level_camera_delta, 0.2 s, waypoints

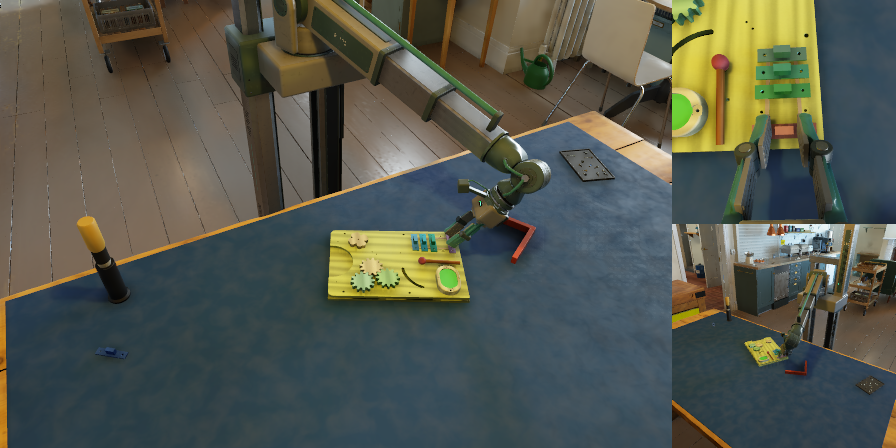R 277 832 865, -60 80 2, 3 -1 100, 25. Base. Camera 872, 0 67 74, 100 0 0

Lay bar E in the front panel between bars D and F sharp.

R500489500 B500500500
